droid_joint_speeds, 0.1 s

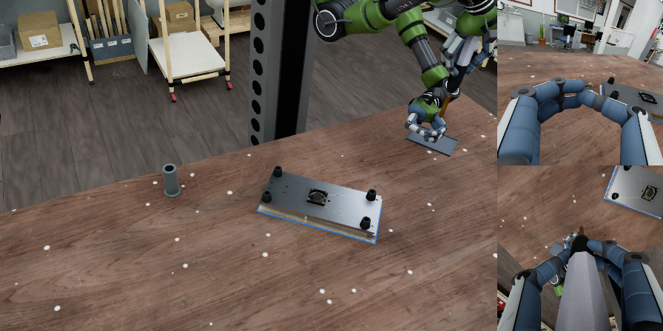R joints -7 31 101 31 -102 144, 628 -103 1161, 0 0 -100, -54 -84 0, 19, tips 0 -18 145, 12 17 146, -12 20 146. L joints -11 16 43 98 -77 -25, 594 -69 914, 69 -71 -8, -71 -70 10, 0, tips 0 4 129, 12 -3 131, -12 -4 131. Torso joints 743. Base. Camera 1071 -1044 1683, -59 44 -68, 59 81 2

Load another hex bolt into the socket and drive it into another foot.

[0.00, 0.00, 0.00, 0.00, 0.00, 0.00, 0.97, 0.000, 0.000, 0.000, 0.000, 0.000, 0.000, 0.000, 0.000, 0.000, -0.16, 0.04, 0.00, 0.69, 0.11, 0.82, 1.00, 0.000, 0.012, 0.011, 0.000, -0.012, 0.011, 0.000, -0.010, 0.001, 0.000, 0.000, 0.000, 0.00]
